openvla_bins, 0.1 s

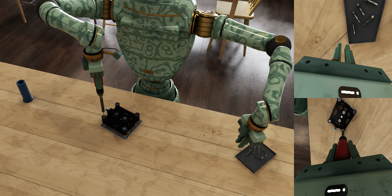R -188 -61 994, -1 71 71, 22 69 -69, 34. L 378 182 1036, -18 66 73, 22 75 -62, 12. Base. Camera 917, 2 -71 -71

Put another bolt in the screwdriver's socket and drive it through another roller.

128 128 128 128 128 128 0 136 131 127 129 117 106 28 128 128 128
